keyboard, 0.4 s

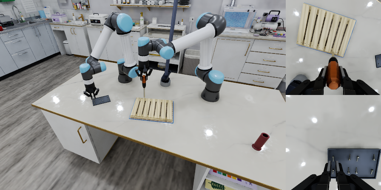R -444 759 992, 0 100 0, 93 0 37, 10. L -6 575 985, -1 100 -1, -99 -1 -12, 29. Camera 805, -2 60 80, 100 3 0

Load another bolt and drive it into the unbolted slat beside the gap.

R> d2 f11 L> f2 x19
